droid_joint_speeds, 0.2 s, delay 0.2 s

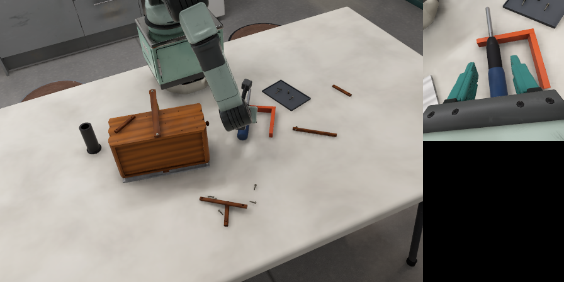R joints 8 66 13 93 15 65 23, 356 75 68, -65 41 -64, 54 84 0, 56. Camera 1240 -337 920, -67 22 -70, 38 92 -8

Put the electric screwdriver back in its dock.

[-0.01, 0.07, -0.01, -0.04, -0.01, -0.03, -0.01, 0.41]
